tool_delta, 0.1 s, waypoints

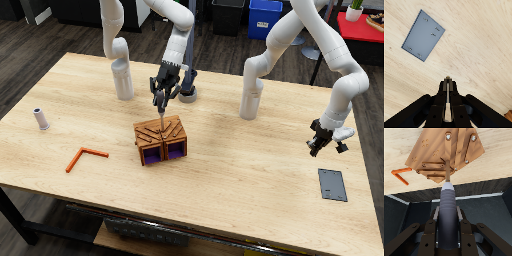R -112 747 898, -29 75 -60, 90 -1 -44, 29. L 475 873 762, -7 100 1, -88 -5 -46, 2. Camera 1046, 1 70 71, 100 -1 0

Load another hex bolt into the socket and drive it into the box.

R505500505500500500471 L467541484489494544498
